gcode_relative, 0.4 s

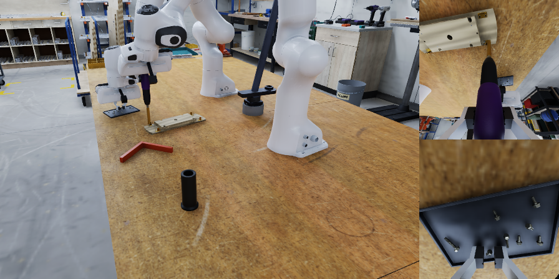R 579 -273 17, 0 0 -100, 99 11 0, 13. L 495 -2 214, 4 -43 -90, 100 8 0, 34. Camera 692 1173 509, -33 -84 -44, -93 37 0

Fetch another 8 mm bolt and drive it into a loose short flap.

T1 G91 G1 X-0.2 Y-0.2 Z-2.1
T2 G91 G1 X1.9 Y0.5 Z-2.0 A0.0 B0.0 C0.0 S0.1
